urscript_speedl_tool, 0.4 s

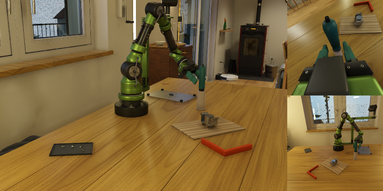R 287 331 1559, 50 53 -69, -81 0 -59, 50. Camera 1244, 0 26 97, 100 -1 0

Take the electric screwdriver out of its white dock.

speedl(in_tool([-0.001, 0.001, 0.075, 0.00, 0.00, 0.00]), a=5)
rq_move(118)
